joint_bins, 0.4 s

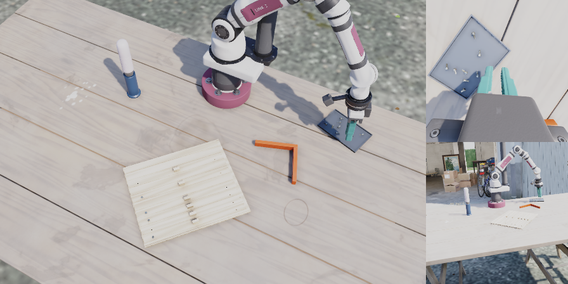R joints -86 39 105 -10 34 -28, 32 432 56, 2 12 -99, 95 29 6, 13. Camera 862 392 1091, -49 -25 -83, -46 89 0

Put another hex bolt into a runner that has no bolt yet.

119 140 132 158 105 120 42
